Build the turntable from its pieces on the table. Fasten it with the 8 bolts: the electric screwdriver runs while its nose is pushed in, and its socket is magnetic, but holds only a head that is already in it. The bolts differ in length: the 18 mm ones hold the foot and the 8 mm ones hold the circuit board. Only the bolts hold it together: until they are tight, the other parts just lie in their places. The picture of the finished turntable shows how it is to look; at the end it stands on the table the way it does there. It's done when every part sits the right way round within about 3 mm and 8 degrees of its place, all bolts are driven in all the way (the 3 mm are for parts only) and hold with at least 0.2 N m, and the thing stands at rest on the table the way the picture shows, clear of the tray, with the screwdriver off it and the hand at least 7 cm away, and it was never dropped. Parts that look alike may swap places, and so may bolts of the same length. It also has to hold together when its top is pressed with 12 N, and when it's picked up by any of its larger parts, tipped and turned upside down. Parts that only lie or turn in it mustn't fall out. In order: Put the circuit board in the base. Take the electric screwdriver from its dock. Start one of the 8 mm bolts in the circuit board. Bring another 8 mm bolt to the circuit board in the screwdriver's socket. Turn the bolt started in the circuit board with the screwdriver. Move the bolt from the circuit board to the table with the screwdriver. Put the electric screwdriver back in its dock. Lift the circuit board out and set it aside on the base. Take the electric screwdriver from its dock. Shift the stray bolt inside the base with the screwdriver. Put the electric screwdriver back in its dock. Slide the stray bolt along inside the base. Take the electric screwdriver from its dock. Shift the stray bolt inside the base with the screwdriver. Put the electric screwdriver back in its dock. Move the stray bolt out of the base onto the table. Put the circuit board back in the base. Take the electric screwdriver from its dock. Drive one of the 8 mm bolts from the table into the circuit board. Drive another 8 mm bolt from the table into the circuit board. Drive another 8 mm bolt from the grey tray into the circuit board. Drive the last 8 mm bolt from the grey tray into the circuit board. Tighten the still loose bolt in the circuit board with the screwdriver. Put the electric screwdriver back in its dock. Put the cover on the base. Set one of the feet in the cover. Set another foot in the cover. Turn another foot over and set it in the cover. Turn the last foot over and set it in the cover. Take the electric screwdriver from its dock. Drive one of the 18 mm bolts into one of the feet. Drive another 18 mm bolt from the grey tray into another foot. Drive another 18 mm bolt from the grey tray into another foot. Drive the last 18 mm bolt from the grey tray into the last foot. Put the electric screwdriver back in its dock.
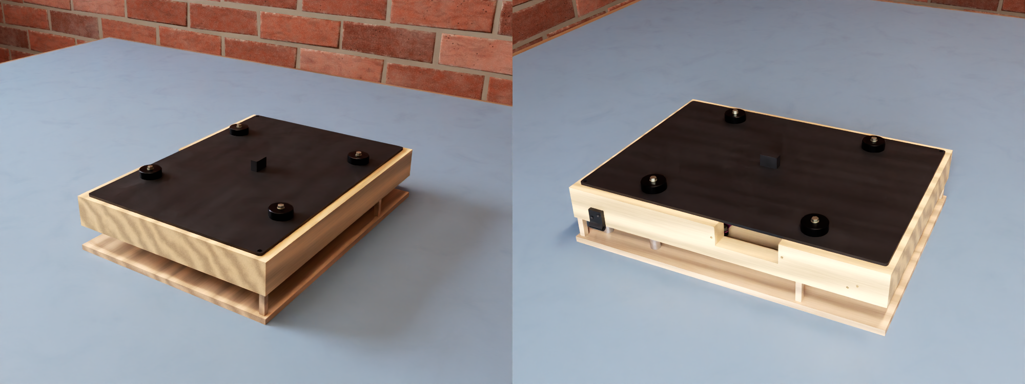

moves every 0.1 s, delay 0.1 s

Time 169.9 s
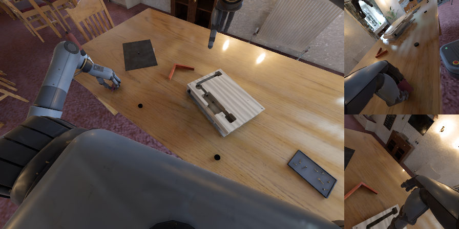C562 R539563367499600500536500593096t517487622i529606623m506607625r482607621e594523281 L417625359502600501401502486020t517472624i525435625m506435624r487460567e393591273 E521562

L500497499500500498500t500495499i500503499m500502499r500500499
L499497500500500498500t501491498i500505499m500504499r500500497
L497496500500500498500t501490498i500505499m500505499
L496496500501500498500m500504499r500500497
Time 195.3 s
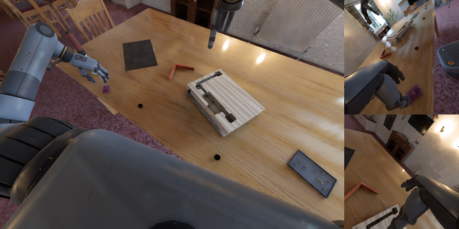C562 R539563367499600500536500593096t517487622i529606623m506607625r482607621e594523281 L405612359501600500401501487043t516483623i526424625m506424624r487460567e385576274 E521562

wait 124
Lt500503501i500495501m500505498
Lt500513501i501485502m500517487
Lt501522500i502480501m500529470
Lt501523498i502477498m500524461
Lt500518497m500514469
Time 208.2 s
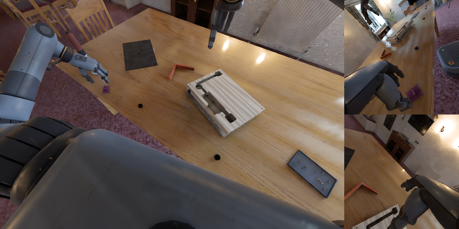C562 R539563367499600500536500593096t517487622i529606623m506607625r482607621e594523281 L405612359502600500401502487056t517499624i528406626m506448602r487460567e385576274 E521562

Lt500510498m500505484
Lm500502493
Lm500500495
hold
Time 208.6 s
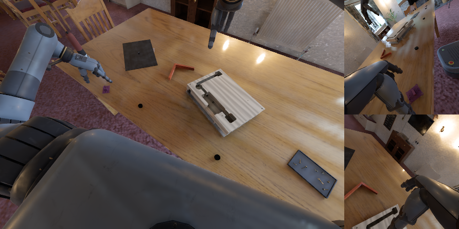C562 R539563367499600500536500593096t517487622i529606623m506607625r482607621e594523281 L405612359502600500401502487071t517513622i529395624m506457578r487460567e385576274 E521562

Lm500500498
L500499500
L500497500500498500500
L499494500500496500500t500498501i500502501
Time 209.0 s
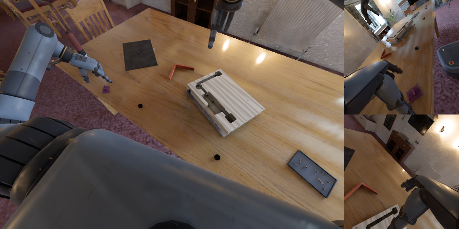C562 R539563367499600500536500593096t517487622i529606623m506607625r482607621e594523281 L405612359502600500401502486071t517513622i529395624m506456575r487460567e384576273 E521562

L499493499500492500500t500493502i499508501
L500494499500486500500t500489502i499512501
L500497499500479500500t500490501i499512500
L500501498500473500500t500488500i499510500
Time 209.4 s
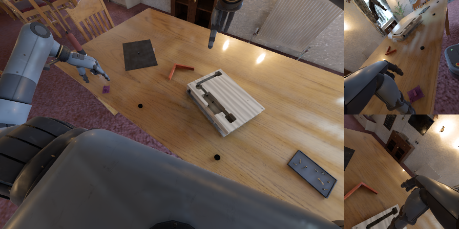C562 R539563367499600500536500593096t517487622i529606623m506607625r482607621e594523281 L405609359501600500406501466054t517503624i528408625m506456575r487460567e384577268 E521562

L501503498500471500500t500490500i499511500
L500503498501471501500t500489500i499511500
L500503499501471501500t500488500i499511500
L500503499500471500500t500490500i499511500
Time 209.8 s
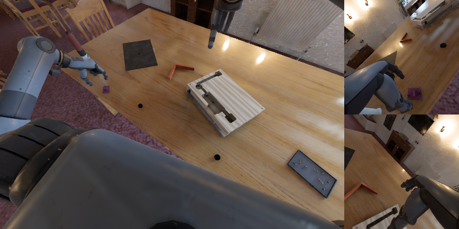C562 R539563367499600500536500593096t517487622i529606623m506607625r482607621e594523281 L405611359500600501431501428035t517490624i526421625m506456575r487460567e385581257 E521562

L500503499500471500500t500491500i499512500
L500504499500470500500t500493500i499513500
L500504499500470500500t500492500
L501504499500471500500t500490500i500507500
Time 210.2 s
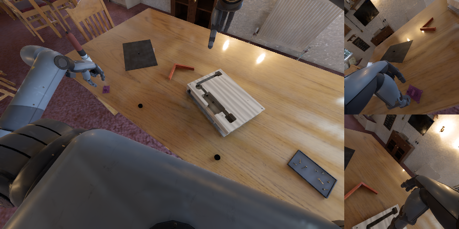C562 R539563367499600500536500593096t517487622i529606623m506607625r482607621e594523281 L405612359500600501470501405017t517480624i525436625m506456575r487460567e386584250 E521562

L501503499501471500500t500489500
L500503499501470500500t500497499i500506498
L500503499500470500500t501489497i499513495m500500498r500500498
L501504499500471500500t501482494i498520492m500500497r500500497
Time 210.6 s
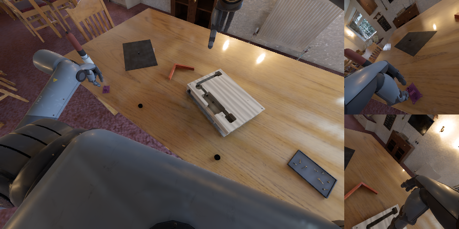C562 R539563367499600500536500593096t517487622i529606623m506607625r482607621e594523281 L405614359500600501515501401004t517470623i524444623m506456575r487460566e390589248 E521562

L501503499500473501500t502481494i499517493m500500497r500500497
L500502499499476501500t501489496i499508496m500500497r500500497
L500501499500482500500t500505502i501487504m500500503r500500503
L500501500500488500500t500506503m500500503
